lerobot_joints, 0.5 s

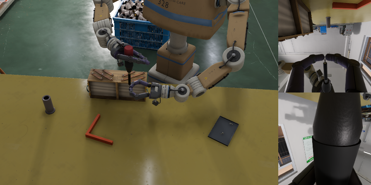R joints 79 6 -85 53 -1 27 -11, 591 115 1119, 30 95 1, -95 30 3, 0, tips 0 24 142, 0 31 157. L joints 56 26 -88 61 15 32 -24, 563 45 934, 44 -90 0, 90 44 0, 1, tips 0 10 130, 0 -8 130. Torso joints 495. Base. Camera 1282 576 1781, -60 -39 -70, -56 83 1
{"right_j1.pos": 78.8, "right_j2.pos": 6.3, "right_j3.pos": -84.8, "right_j4.pos": 52.8, "right_j5.pos": -0.6, "right_j6.pos": 26.7, "right_j7.pos": -11.4, "right_grip.pos": 0, "right_thumb_x.pos": 0.0, "right_thumb_y.pos": 24.3, "right_thumb_z.pos": 142.4, "right_index_x.pos": 0.0, "right_index_y.pos": 30.6, "right_index_z.pos": 157.3, "left_j1.pos": 56.1, "left_j2.pos": 26.4, "left_j3.pos": -88.2, "left_j4.pos": 61.5, "left_j5.pos": 15.4, "left_j6.pos": 32.1, "left_j7.pos": -24.2, "left_grip.pos": 1, "left_thumb_x.pos": 0.0, "left_thumb_y.pos": 9.7, "left_thumb_z.pos": 129.9, "left_index_x.pos": 0.0, "left_index_y.pos": -7.6, "left_index_z.pos": 130.3, "t1.pos": 494.7, "forward.pos": 0.0, "left.pos": 0.0, "turn_left.pos": 0.0}

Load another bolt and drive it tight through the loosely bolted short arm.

{"right_j1.pos": 79.1, "right_j2.pos": 6.4, "right_j3.pos": -84.9, "right_j4.pos": 53.0, "right_j5.pos": -1.1, "right_j6.pos": 26.5, "right_j7.pos": -11.2, "right_grip.pos": 0, "right_thumb_x.pos": 14.0, "right_thumb_y.pos": 57.3, "right_thumb_z.pos": 108.4, "right_index_x.pos": -13.0, "right_index_y.pos": -31.4, "right_index_z.pos": 134.3, "left_j1.pos": 56.1, "left_j2.pos": 26.6, "left_j3.pos": -88.3, "left_j4.pos": 61.8, "left_j5.pos": 15.4, "left_j6.pos": 32.0, "left_j7.pos": -24.3, "left_grip.pos": 8, "left_thumb_x.pos": 0.0, "left_thumb_y.pos": 13.9, "left_thumb_z.pos": 130.1, "left_index_x.pos": 0.0, "left_index_y.pos": -13.2, "left_index_z.pos": 130.8, "t1.pos": 494.7, "forward.pos": 0.0, "left.pos": 0.1, "turn_left.pos": 0.0}
